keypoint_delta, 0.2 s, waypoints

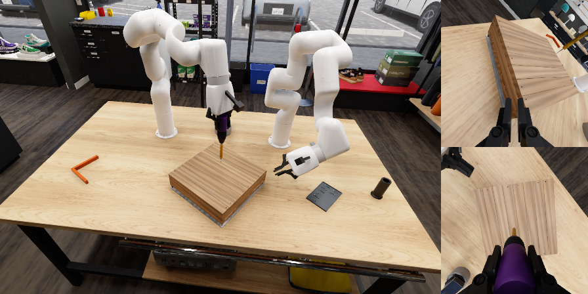R 20 471 730, 13 98 -16, -75 -1 -66, 36. L 265 676 690, -87 48 -12, -41 -55 73, 8. Camera 807, 2 63 78, 100 -3 0

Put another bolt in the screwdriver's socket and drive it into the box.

R413512550471500475523501525 L562491494532553502556564526
